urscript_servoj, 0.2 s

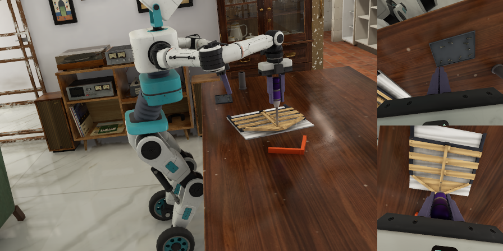R joints 98 66 -94 89 -87 93 -67, 477 -421 144, 0 -1 -100, 100 -1 0, 35. L joints 76 30 -86 117 -115 87 66, 415 60 61, 22 -9 -97, 35 94 -1, 2. Torso joints 303. Base. Camera -128 -1794 663, 14 92 -37, 97 -20 -13
servoj([1.7074, 1.1547, -1.6439, 1.5499, -1.5181, 1.6237, -1.1628]) # right
rq_move(185) # right
servoj([1.3212, 0.5276, -1.4952, 2.0465, -2.0030, 1.5191, 1.1505]) # left
rq_move(252) # left
set_torso([0.303])
set_base([0.000, 0.000, 0.0000])

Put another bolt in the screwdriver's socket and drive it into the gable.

servoj([1.6968, 1.1588, -1.6474, 1.5521, -1.5174, 1.6073, -1.1642]) # right
rq_move(254) # right
servoj([1.3377, 0.6166, -1.5099, 2.0570, -1.9766, 1.3346, 0.6983]) # left
rq_move(255) # left
set_torso([0.304])
set_base([0.000, 0.000, -0.0002])
